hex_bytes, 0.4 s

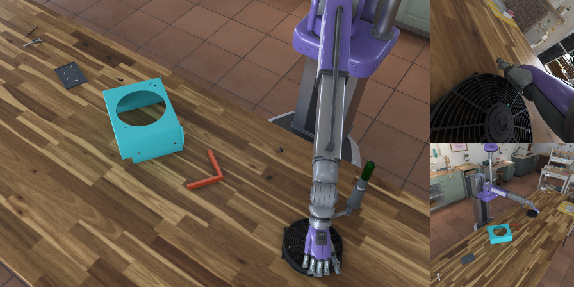R 318 1327 618, -6 100 -1, -4 -1 -100, 0, tips 64 95 80, 24 91 109, 5 94 116, -14 90 111, -33 77 96. Base. Camera 1344, 0 77 63, 100 0 0

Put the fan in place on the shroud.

76E61D8038177FD988FFF8008008008057F37FF8017F48007F97E47FF800800800800800800
